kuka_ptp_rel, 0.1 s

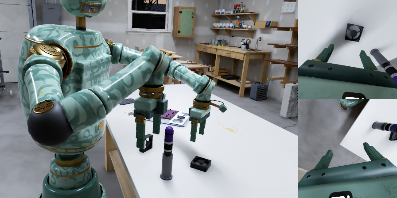R joints 70 56 -49 122 145 -147 131, 412 -276 251, -1 0 -100, 22 98 0, 96. L joints 86 15 -89 71 113 -103 -112, 551 67 123, -3 -1 -100, -35 -94 2, 82. Torso joints 309. Base. Camera 537 -923 557, -19 94 -28, 98 21 4

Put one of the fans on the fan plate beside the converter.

R: PTP_REL {A1 0.11, A2 -0.04, A3 -0.10, A4 0.05, A5 0.04, A6 -0.01, A7 0.13}
L: PTP_REL {A1 -0.69, A2 -2.50, A3 0.10, A4 -4.04, A5 -1.13, A6 0.77, A7 -1.22}
